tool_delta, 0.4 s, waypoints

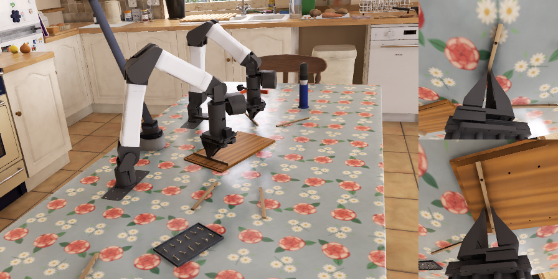R -42 598 1327, -1 100 0, 67 0 74, 15. L 136 617 1721, 0 100 0, 97 0 23, 5. Camera 1389, -3 38 92, 100 7 0

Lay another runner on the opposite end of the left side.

R493495480500500507516 L496502480500499498497
